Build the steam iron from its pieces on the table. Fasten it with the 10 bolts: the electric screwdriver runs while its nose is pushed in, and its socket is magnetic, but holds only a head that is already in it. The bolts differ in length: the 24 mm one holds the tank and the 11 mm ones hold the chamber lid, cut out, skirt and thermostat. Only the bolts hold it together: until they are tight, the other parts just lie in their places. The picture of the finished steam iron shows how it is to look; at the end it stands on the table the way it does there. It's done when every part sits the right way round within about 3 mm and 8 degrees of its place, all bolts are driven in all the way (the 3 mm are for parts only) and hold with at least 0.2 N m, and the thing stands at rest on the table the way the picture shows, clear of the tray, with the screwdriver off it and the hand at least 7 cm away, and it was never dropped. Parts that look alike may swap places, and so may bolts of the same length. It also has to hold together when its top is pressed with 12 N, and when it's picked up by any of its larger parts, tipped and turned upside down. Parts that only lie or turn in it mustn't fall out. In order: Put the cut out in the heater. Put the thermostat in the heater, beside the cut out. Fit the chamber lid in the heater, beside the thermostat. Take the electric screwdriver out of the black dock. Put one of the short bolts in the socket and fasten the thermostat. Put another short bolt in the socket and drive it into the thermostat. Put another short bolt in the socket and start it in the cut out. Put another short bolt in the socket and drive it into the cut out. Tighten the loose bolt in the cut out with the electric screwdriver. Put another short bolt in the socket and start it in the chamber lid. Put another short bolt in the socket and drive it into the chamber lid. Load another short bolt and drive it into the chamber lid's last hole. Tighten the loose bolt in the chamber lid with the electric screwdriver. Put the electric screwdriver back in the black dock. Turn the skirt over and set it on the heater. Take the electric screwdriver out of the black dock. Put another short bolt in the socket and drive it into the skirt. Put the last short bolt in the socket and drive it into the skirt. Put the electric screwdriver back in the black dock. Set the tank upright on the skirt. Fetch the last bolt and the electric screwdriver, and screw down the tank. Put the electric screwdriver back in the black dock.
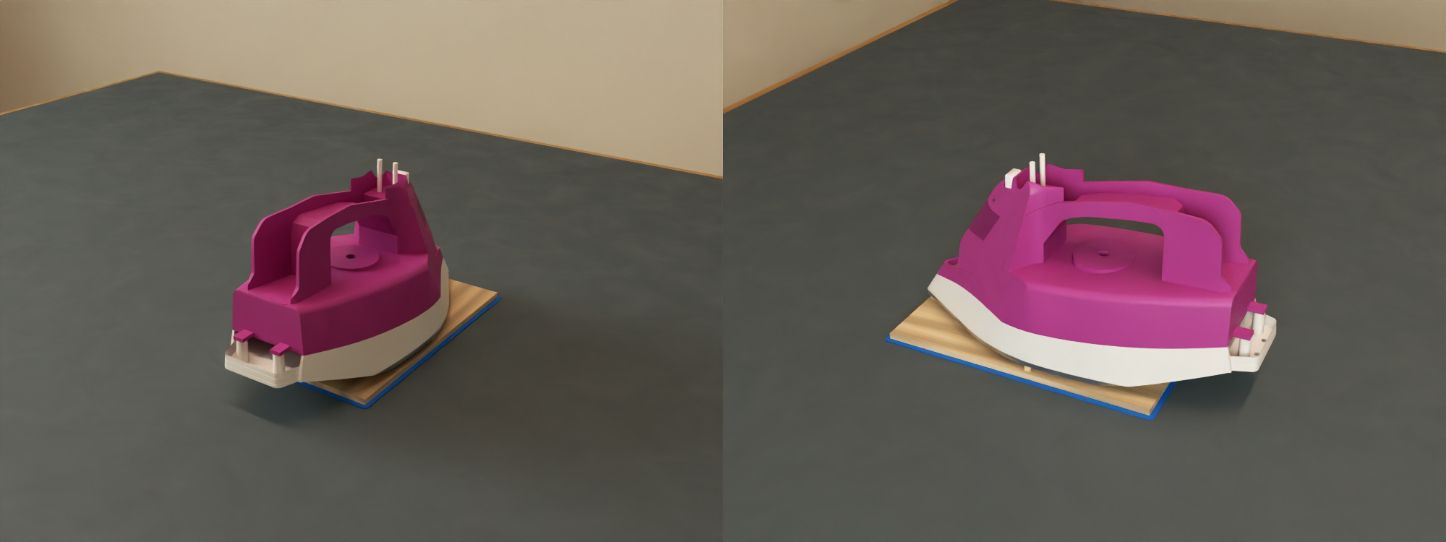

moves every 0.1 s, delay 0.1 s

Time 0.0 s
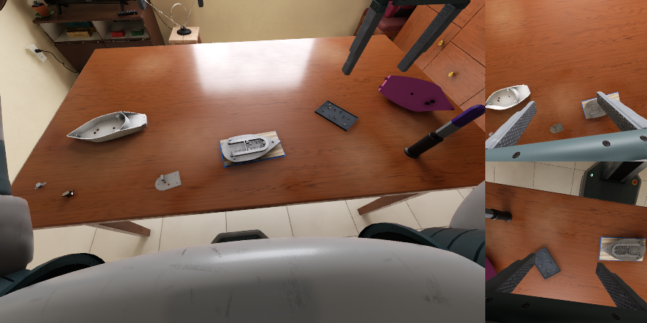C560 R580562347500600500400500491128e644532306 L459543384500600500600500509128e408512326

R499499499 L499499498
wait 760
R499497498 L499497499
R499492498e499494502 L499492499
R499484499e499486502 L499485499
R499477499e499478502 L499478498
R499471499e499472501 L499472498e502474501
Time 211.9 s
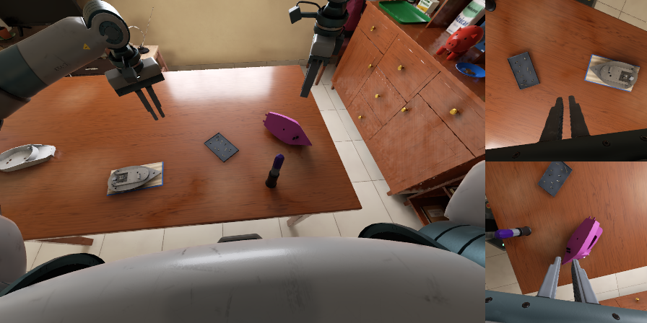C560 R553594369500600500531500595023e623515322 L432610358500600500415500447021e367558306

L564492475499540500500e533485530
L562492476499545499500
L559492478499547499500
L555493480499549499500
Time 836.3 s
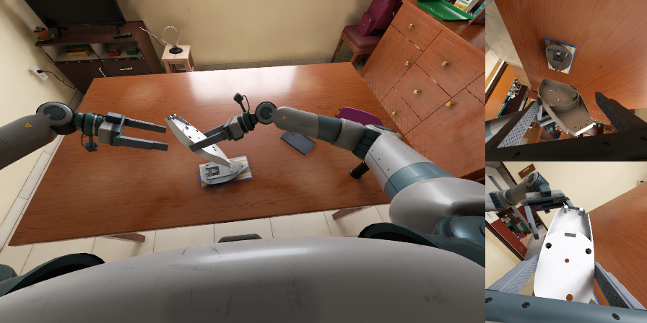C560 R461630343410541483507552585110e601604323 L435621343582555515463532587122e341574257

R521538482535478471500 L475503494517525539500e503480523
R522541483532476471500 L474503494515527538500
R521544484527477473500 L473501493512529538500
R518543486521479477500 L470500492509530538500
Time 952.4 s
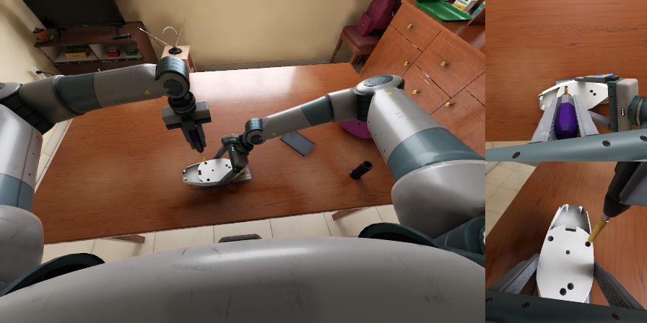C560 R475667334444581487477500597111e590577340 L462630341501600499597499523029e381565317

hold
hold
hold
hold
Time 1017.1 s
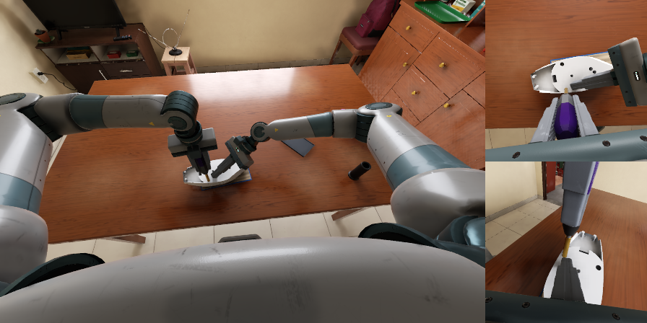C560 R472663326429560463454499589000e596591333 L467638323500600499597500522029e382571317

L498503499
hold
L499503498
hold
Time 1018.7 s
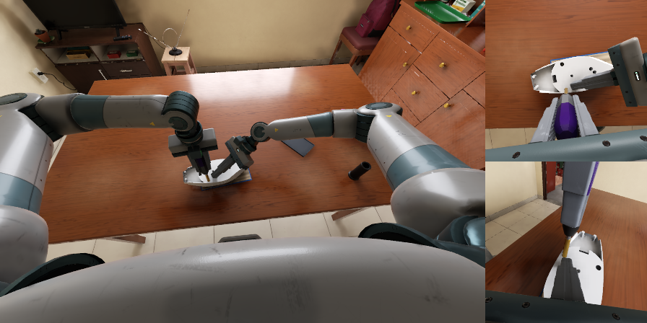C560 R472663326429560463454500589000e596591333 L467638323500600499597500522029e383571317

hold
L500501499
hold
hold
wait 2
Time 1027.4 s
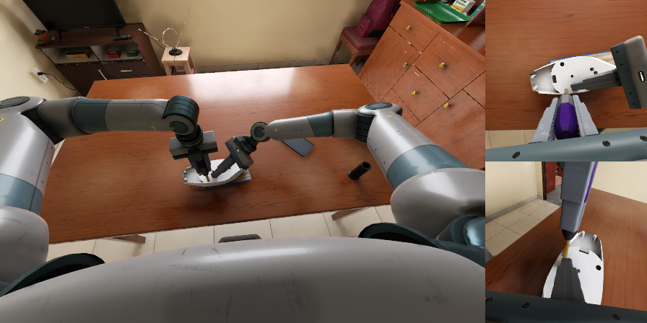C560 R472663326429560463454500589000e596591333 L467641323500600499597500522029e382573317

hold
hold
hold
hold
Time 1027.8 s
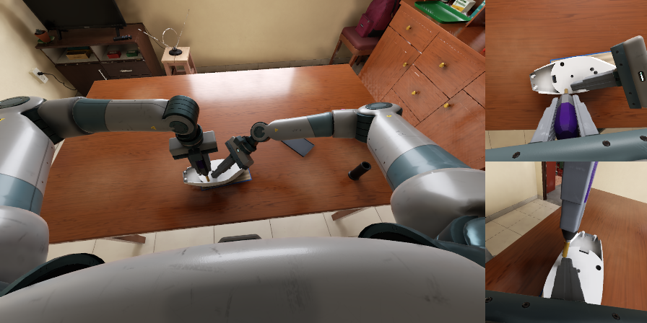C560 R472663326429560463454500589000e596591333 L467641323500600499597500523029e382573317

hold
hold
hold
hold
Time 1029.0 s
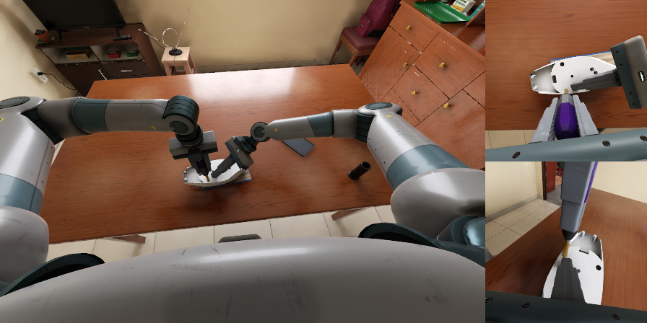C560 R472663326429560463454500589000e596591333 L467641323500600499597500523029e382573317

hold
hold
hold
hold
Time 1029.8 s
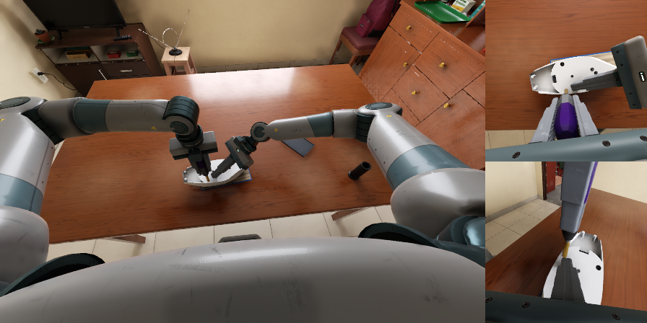C560 R472663326429560463454499589000e596591333 L467641323500600499597500523029e382573317

hold
hold
L500503499
hold
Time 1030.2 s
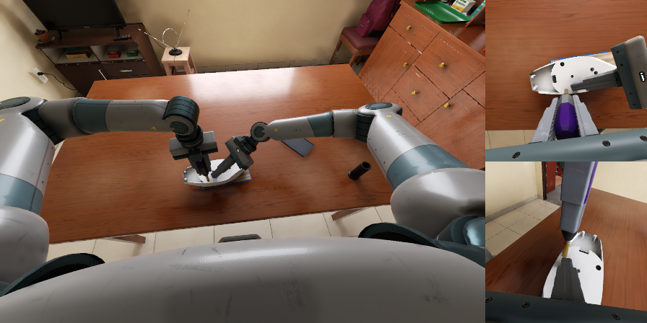C560 R472663326429560463454499589000e596591333 L467641323500600499597500523029e382573317

hold
hold
L500503499
hold
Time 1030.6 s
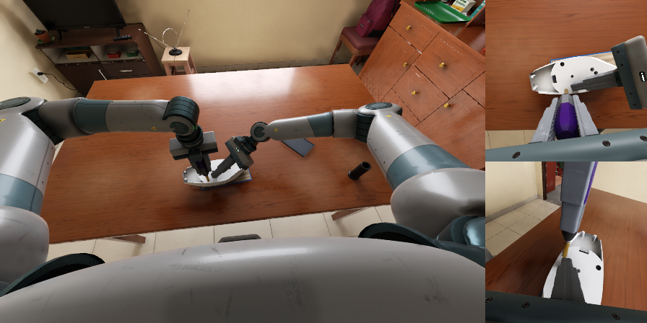C560 R472663326429560463454499589000e596591333 L467641323500600499597500523029e382573317

hold
hold
L500503499
hold
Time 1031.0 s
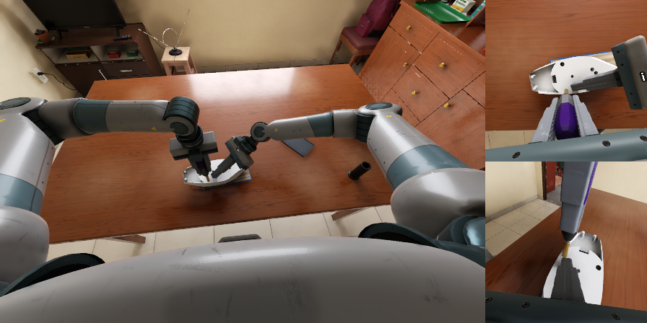C560 R472663326429560463454499589000e596591333 L467641323500600499597500523029e382573317

hold
hold
hold
L500503499
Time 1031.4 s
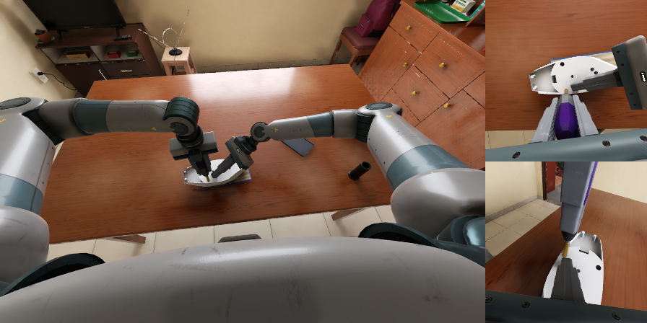C560 R472663326429560463454499589000e596591333 L467642323500600500597500523029e382573317

hold
hold
hold
hold
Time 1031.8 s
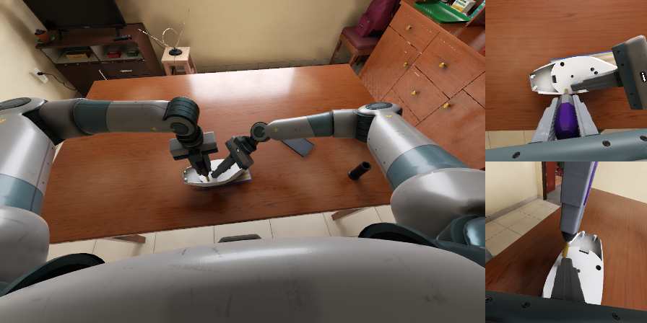C560 R472663326429560463454500589000e596591333 L467642323500600500597500523029e382574317

hold
hold
hold
hold
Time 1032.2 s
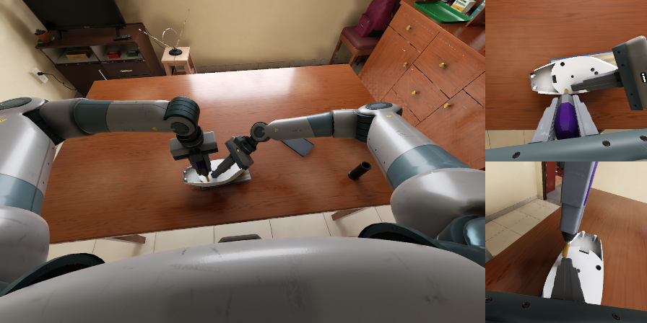C560 R471663326429560463454499589000e596591333 L466642323500600499597500524029e382574317

hold
hold
hold
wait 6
L500501500
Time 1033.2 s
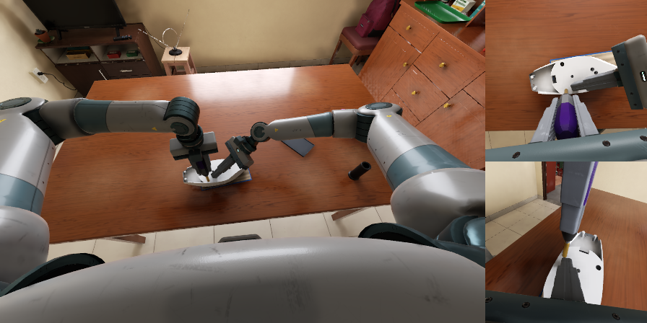C560 R472663326429560463454500589000e596591333 L467642323500600499597500522029e382573317

L500498499
L500495499
L500493499
L500491499
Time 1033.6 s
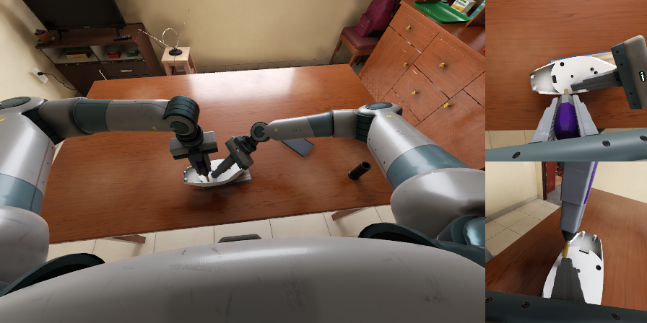C560 R472663326429560463454500589000e596591333 L467641323500600499597500522029e382573317

L500487499
L500484499
L500481499
L500477499
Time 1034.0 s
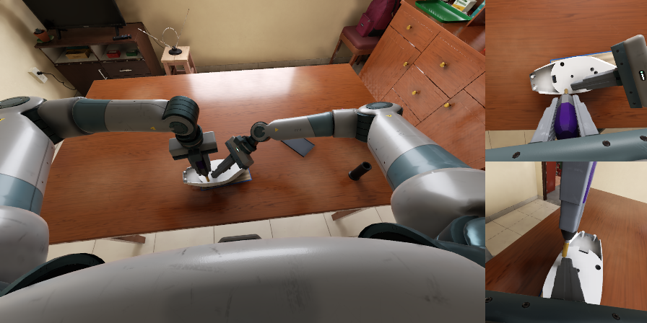C560 R472662326429560463454500589000e597591332 L467641322500600499597500523029e382573316

L500475499
L500480499
L500483500
L500489501
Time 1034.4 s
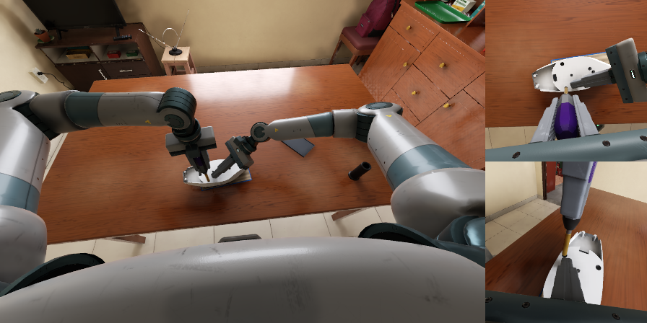C560 R472663326429560463454499589000e596591333 L467634322501600500597499522029e382569317

L500492501
hold
hold
hold
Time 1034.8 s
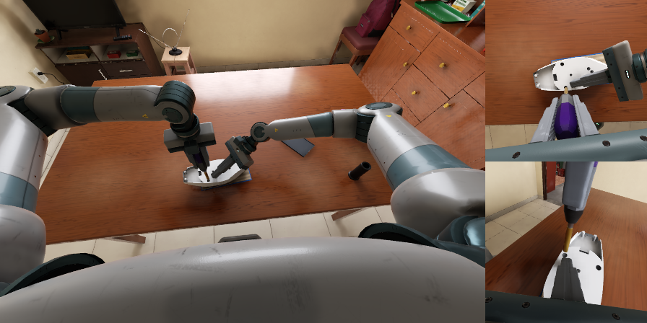C560 R472663326429560463454500589000e596591332 L467631322501600499597500522029e382567318

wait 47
R501507498
R501498498
R504486501501500497500
R510471505502500496500
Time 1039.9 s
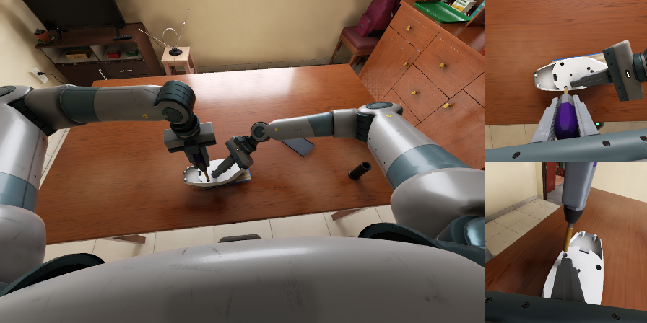C560 R472662326429560463454500589000e597591333 L467631322501600499597500522029e382567318

R520459513503500495500
R534457519504499493500
R545461525505499490500
R552466529506499488500
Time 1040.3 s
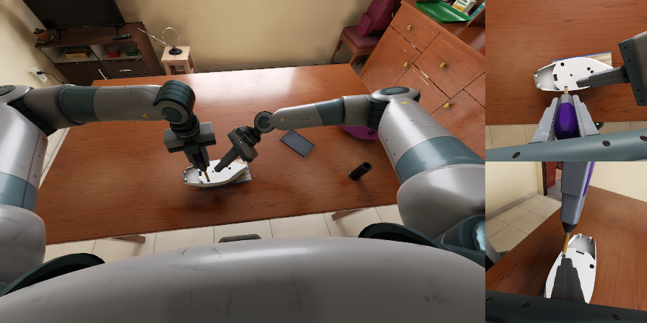C560 R478652329433565465454500589000e601579335 L467631322501600499597499522029e382567317

R556470531507500486500
R558473532508500484500e522449498
R559474532510500482500
R559475532511500479500
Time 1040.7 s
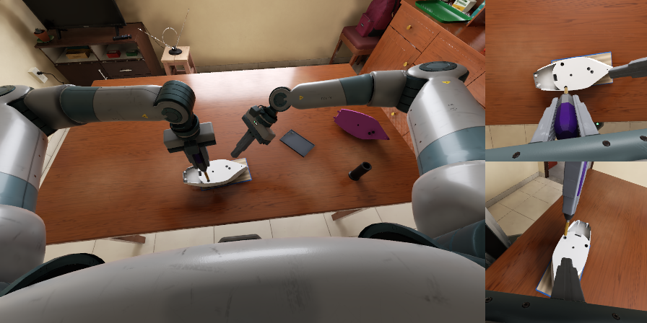C560 R496641339443577470454500589000e611563334 L467631322501600499597500522029e382567317

R560476532511500478500
R561477534512500477500
R562477534512499478500e505456495
R562477534511499478500
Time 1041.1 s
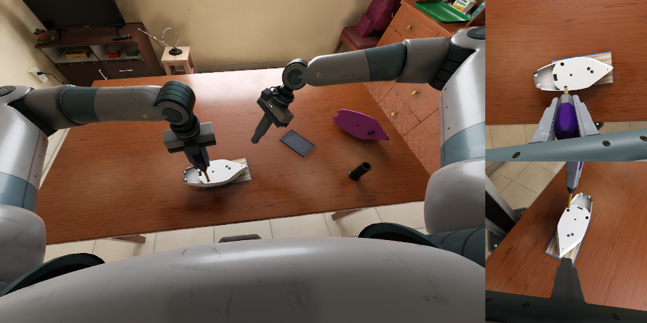C560 R516633350463591481454500589000e616546333 L467632322501600499597500522029e382567317

R562476533510500480500
R562475533509500482500
R561475532508500485500
R560476532506500487500e511480489 L500499499
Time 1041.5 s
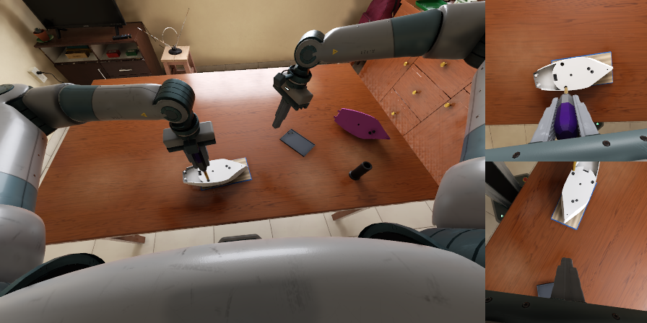C560 R536624362485599493454499589000e619533329 L467631322501600499597500522029e382567317

R555479529505500489500
R546482525504500491500
R533487517
R518492509
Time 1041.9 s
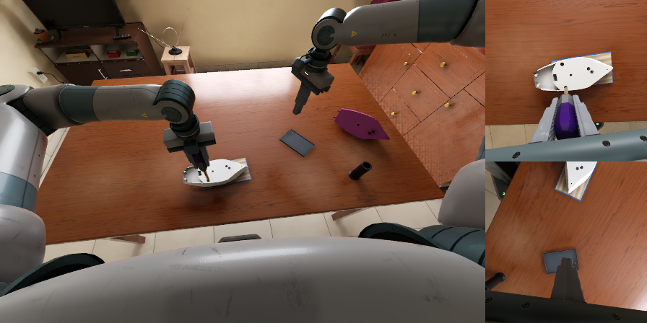C560 R555618372497600499454500589000e624528325 L467631322501600499597500522029e382567317

hold
hold
hold
hold
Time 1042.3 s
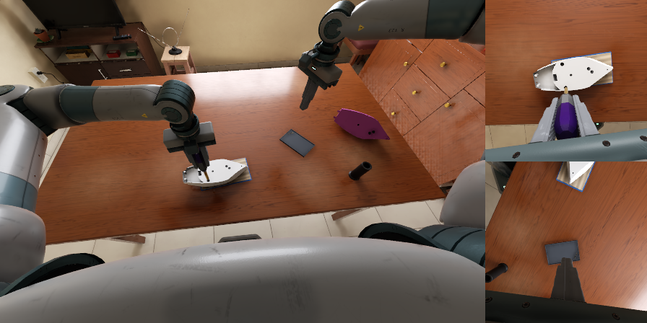C560 R560616375500600500453500589000e625527324 L467631322501600499597500522029e382567317

hold
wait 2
B500495500
B500486500
B500474501
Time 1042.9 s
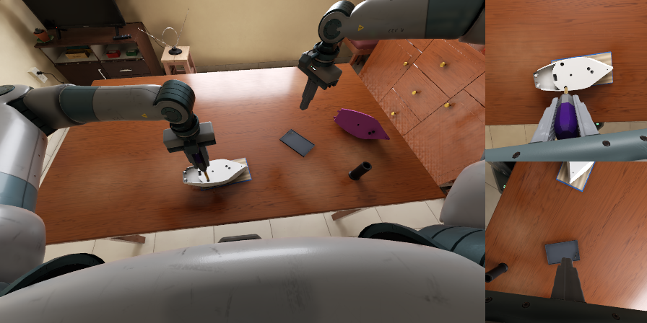C560 R560616375500600500453500589000e626527324 L467631322501600499597499522029e383567317

B500463501
B500453501
B500445501
B500438502
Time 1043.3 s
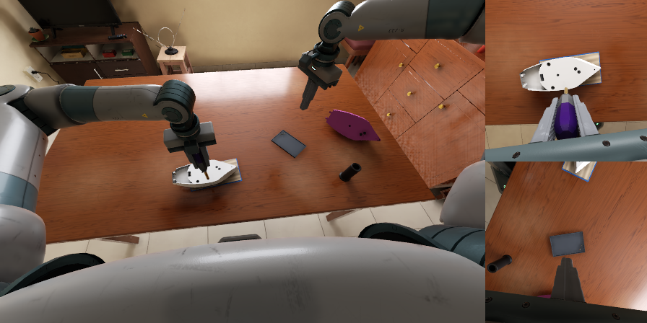C560 R560616375500600500453500589000e626527324 L467631322501600499597499522029e383567317

B500434502
B500431502
B500430502
B500430502
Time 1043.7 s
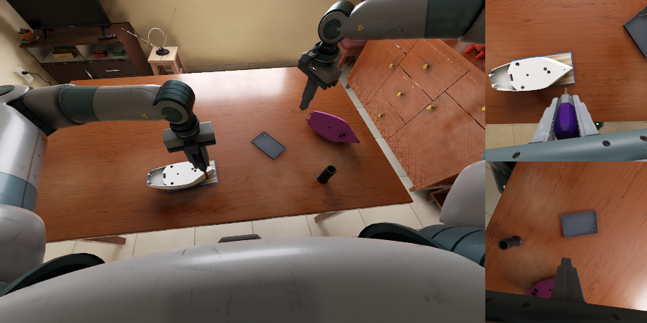C560 R560616375500600500453500589000e625527324 L467631322501600499597500522029e382567317

B500433502
B500438502
B500445501
B499454501
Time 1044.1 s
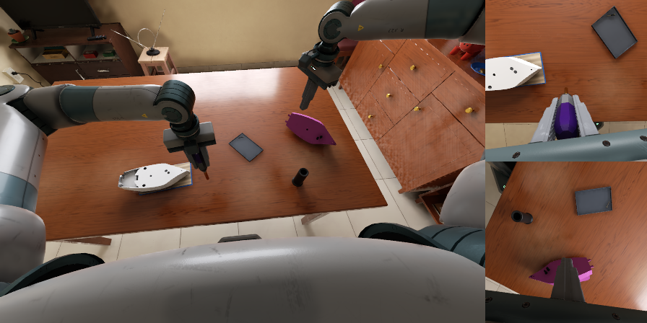C560 R559616374499600500453500589000e624527324 L466631322500600499597500522029e381567317

B499464501
B500474501
B500485500
hold
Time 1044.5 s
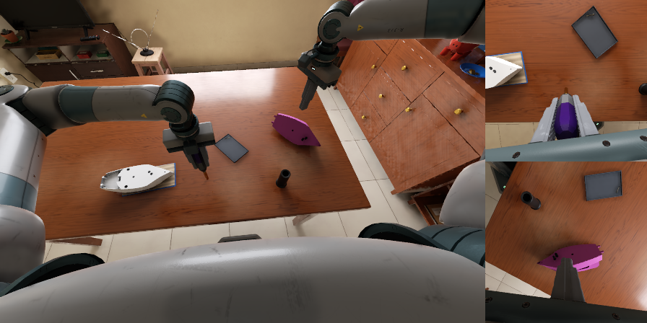C560 R559616374499600500453500589000e624527324 L466631322500600499597500522029e381567317

hold
hold
hold
hold
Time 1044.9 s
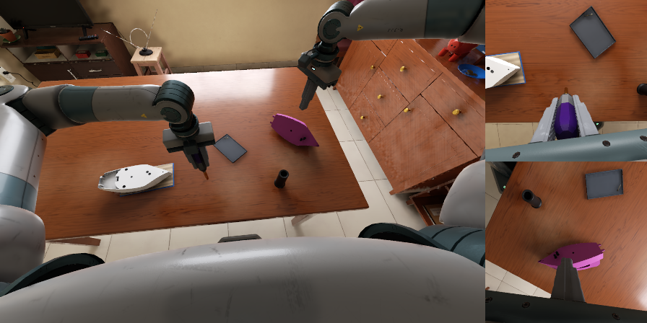C560 R560616374500600500453500588000e625527324 L467631322501600499597499522029e382567317

hold
hold
hold
hold
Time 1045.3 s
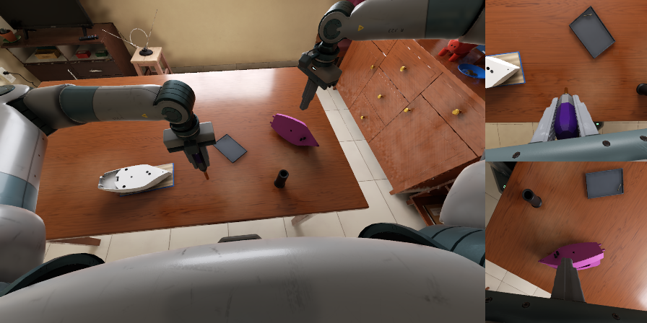C560 R560616374500600500453500589000e625527324 L467631322500600499597500522029e382567317

hold
hold
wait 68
L504497499
L513493499
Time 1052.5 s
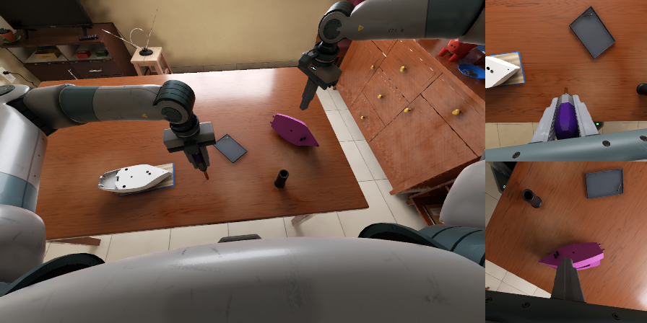C560 R560616374500600500453500589000e625527324 L467631322501600499597500522029e382567317

L527488500
L542482500
L553479501
L559477500
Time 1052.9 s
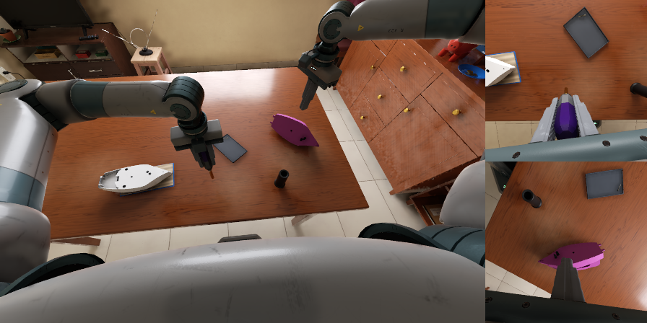C560 R560616375500600500453500589000e625527324 L474628322500600499597500523029e390566322

L561477501
L562478500
L562479500
L562481499
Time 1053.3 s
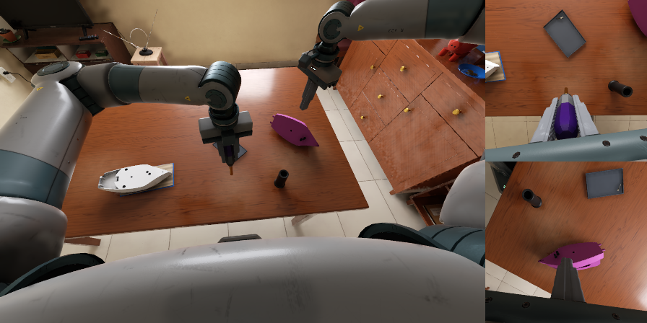C560 R560616374500600500453500589000e625527324 L494621323500600499597500522029e410562331

L563482500501500499500
L564483500
L564485500
L564488500
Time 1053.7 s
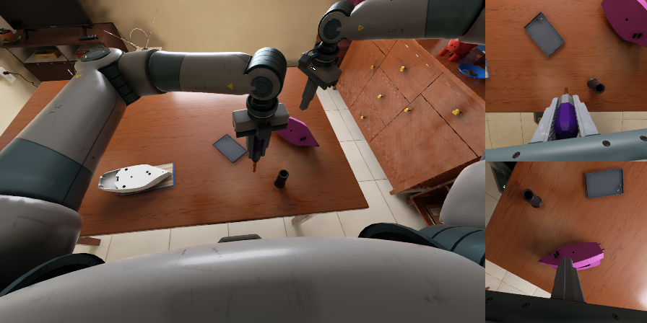C560 R560616374500600500453500589000e625527324 L515616323500600499597500522029e432558336

L561494500
L552504500
L539512500
L522517499
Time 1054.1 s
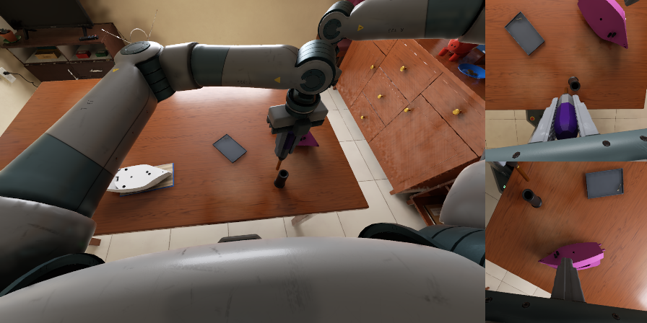C560 R559616374500600500453500589000e624527324 L536614323500600499597500522029e453556336

L508516499
L501511499
L499506499
hold
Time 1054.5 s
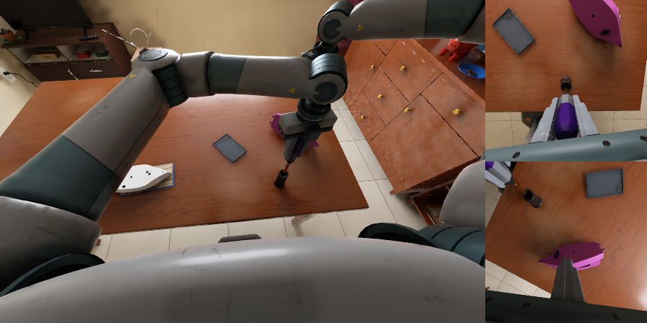C560 R559616374500600500453500589000e624527324 L542619323501600499597500522029e458559335

hold
hold
hold
hold
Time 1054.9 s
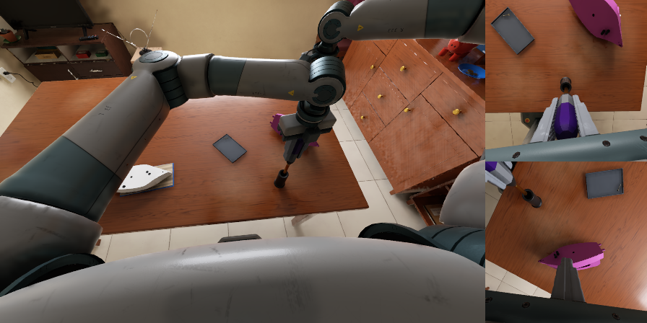C560 R559616374500600500453500589000e624527324 L542620323501600499597499522029e458560335

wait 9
L499503499
L498511499
L498522499
L498531499
L499537499
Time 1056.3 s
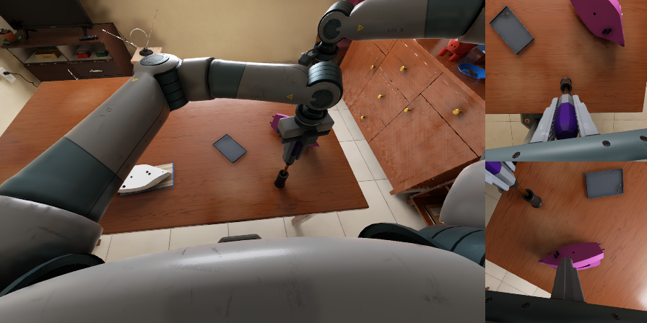C560 R559616374500600500453500589000e624527324 L541624323501600499597500522029e457562335

L500540498
L500535498
L500526498
L499518499
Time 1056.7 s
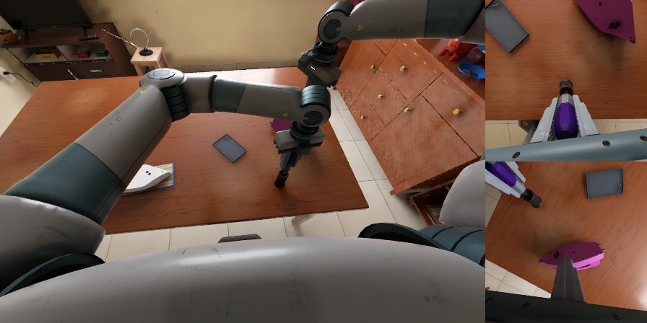C560 R559616374500600500453500589000e624527324 L542637323501600499597500522029e457569334

L499513499
L498512499
L499511499
L499508499
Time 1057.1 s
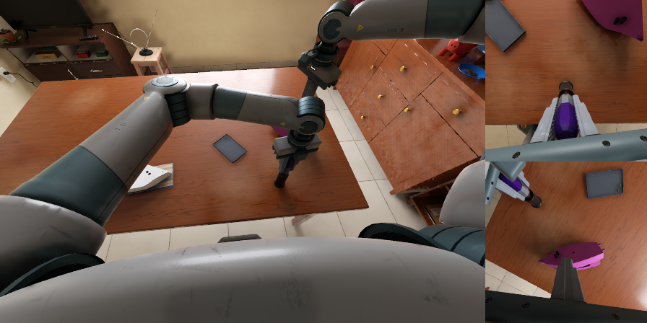C560 R559616374500600500453500589000e624527324 L542643323501600499597499522029e457573333

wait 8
L499499498
hold
L499500498
L499498499
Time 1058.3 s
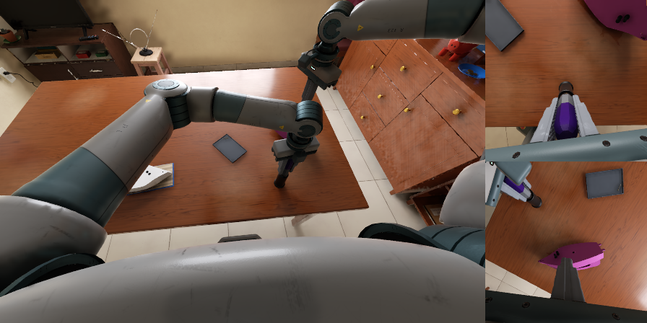C560 R559616374500600500453500589000e624527324 L542646323501600500597499523029e457574332

hold
hold
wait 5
L499498499500500500517
L499499498
